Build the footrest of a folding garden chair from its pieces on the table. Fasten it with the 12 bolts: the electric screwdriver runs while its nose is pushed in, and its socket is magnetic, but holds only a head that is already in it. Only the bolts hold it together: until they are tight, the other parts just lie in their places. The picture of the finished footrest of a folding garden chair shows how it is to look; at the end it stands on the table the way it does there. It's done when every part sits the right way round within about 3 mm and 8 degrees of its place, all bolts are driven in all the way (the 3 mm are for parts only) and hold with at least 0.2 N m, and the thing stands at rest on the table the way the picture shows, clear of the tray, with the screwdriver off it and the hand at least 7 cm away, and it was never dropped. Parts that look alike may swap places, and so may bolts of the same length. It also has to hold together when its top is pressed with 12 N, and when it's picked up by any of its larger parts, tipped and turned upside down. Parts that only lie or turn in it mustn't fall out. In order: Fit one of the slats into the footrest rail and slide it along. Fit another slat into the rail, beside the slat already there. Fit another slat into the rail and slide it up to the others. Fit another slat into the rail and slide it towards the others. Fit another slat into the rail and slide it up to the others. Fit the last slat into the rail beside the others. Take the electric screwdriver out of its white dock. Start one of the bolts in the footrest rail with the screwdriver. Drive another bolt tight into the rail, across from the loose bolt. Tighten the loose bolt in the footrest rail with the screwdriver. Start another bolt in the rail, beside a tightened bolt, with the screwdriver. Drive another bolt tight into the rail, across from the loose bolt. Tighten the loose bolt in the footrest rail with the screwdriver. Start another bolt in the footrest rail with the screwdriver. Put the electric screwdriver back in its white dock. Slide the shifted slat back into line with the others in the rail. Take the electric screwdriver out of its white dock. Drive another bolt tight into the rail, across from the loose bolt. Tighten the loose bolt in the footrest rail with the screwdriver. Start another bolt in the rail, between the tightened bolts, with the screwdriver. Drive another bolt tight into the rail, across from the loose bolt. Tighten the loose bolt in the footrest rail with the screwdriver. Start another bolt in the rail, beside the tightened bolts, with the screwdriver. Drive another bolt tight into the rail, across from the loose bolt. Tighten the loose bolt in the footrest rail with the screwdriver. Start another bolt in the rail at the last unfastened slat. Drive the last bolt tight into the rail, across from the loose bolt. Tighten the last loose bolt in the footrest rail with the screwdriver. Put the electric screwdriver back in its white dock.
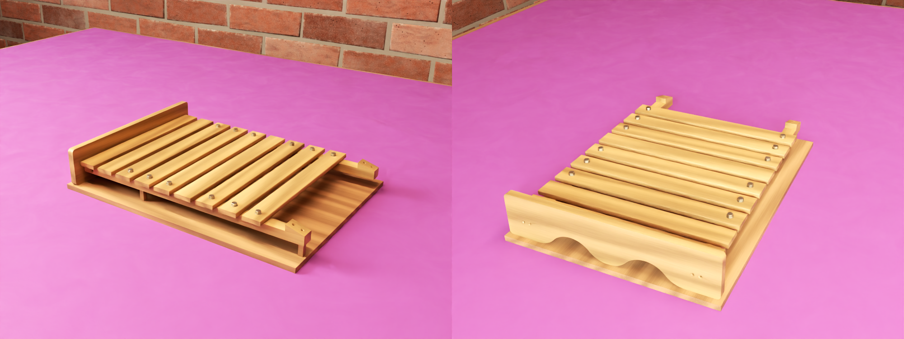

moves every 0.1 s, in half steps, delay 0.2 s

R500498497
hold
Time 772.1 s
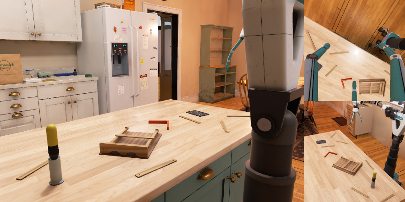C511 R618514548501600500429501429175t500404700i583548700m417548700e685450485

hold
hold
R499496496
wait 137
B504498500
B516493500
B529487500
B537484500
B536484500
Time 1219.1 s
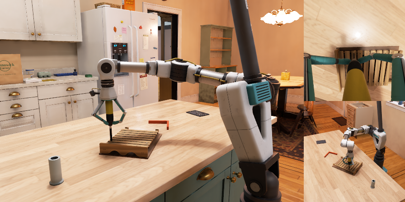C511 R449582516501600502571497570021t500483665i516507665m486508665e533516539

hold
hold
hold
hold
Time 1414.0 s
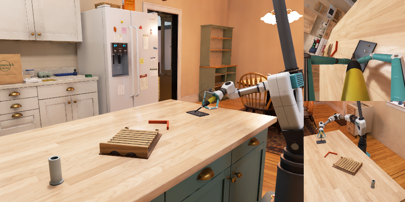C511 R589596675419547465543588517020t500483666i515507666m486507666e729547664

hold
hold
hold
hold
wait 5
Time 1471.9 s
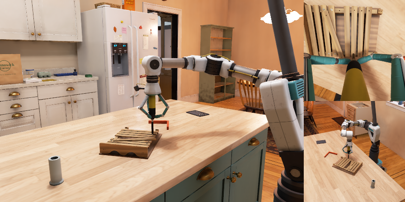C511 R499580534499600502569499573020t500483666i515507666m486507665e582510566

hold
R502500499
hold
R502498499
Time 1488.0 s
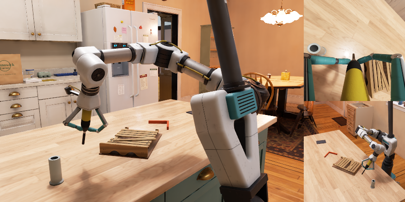C511 R430571468473588540570490570020t500483666i514507666m486507665e511495502

B504536500
B503527500
B503517500
B502508500
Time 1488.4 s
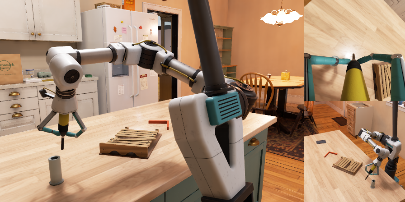C511 R412571453474588540570489570020t500483666i515507666m486507665e493496488

hold
hold
hold
hold
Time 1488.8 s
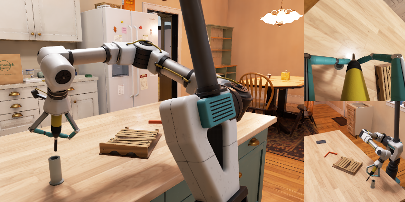C511 R412570454473588539570490570020t500483666i515507666m486507665e492495488

hold
hold
hold
Ri474482477
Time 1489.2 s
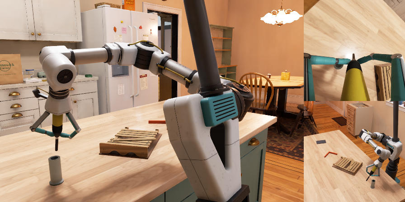C511 R410571452473588540570490571020t500483666i515507666m486507665e490496486

hold
hold
hold
hold
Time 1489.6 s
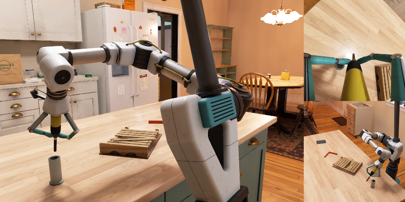C511 R411570453473588539570490570020t500483666i514507666m486507665e492496488

R495498491 B500500500
hold
hold
hold
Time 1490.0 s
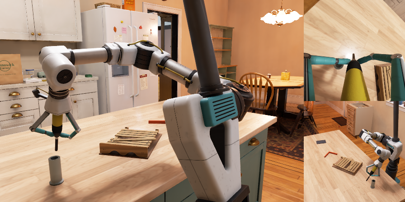C511 R411571452473588540570489570020t500483666i514507666m486507665e491496487

hold
hold
hold
hold
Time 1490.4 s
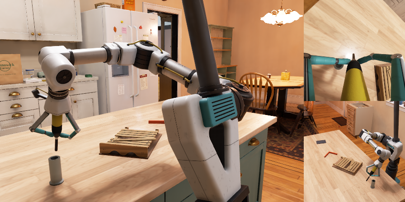C511 R411570453473588539570490570020t500483666i514507666m486507665e492496488

hold
hold
hold
hold
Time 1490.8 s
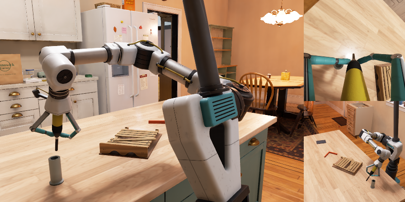C511 R411571453473588540570490570020t500483666i514507666m486507665e491496487

hold
hold
hold
hold
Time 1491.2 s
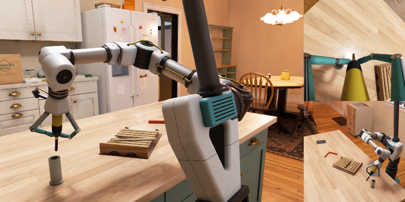C511 R411571453473588540570490570020t500483666i514507666m486507665e492496487

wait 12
Rm519490486
hold
hold
R503482497493500495500
R506466495485500489500
R511448488472500482500
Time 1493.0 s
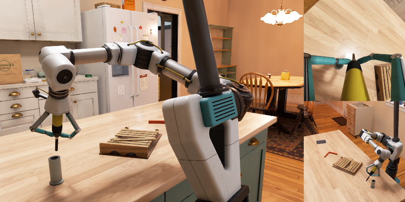C511 R411571453473588539570490570020t500483666i514507666m486507665e492496487

R519438479463498474500
R522444474457498471500
R522458474456498469500
R516480482463500474500i475482478
